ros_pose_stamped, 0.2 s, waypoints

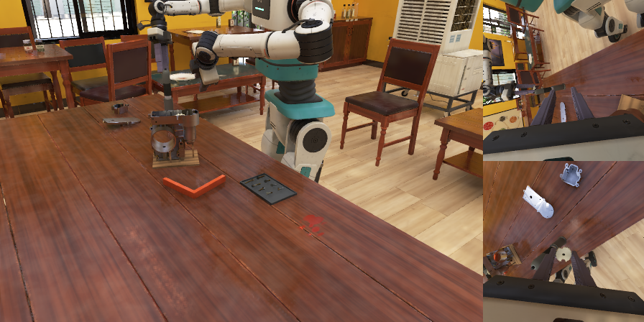R 485 -296 193, 1 36 -93, -52 -80 -31, 40. L 383 100 233, -1 -80 -59, -17 59 -79, 39. Base. Camera 567 1350 553, -23 -87 -44, -97 25 1
right_pose: {position: {x: 0.4853, y: -0.2957, z: 0.1935}, orientation: {x: -0.947, y: 0.265, z: 0.046, w: 0.177}}
right_gripper: {position: 0.0398}
left_pose: {position: {x: 0.3827, y: 0.0996, z: 0.2333}, orientation: {x: 0.073, y: -0.890, z: 0.449, w: 0.042}}
left_gripper: {position: 0.0391}
base: {forward: 0.0000, left: 0.0000, turn_left: 0.000}

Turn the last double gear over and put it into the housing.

right_pose: {position: {x: 0.4767, y: -0.2710, z: 0.2329}, orientation: {x: -0.952, y: 0.195, z: 0.045, w: 0.233}}
right_gripper: {position: 0.0298}
left_pose: {position: {x: 0.3782, y: 0.0836, z: 0.2370}, orientation: {x: 0.145, y: -0.824, z: 0.538, w: 0.098}}
base: {forward: 0.0000, left: 0.0001, turn_left: 0.000}
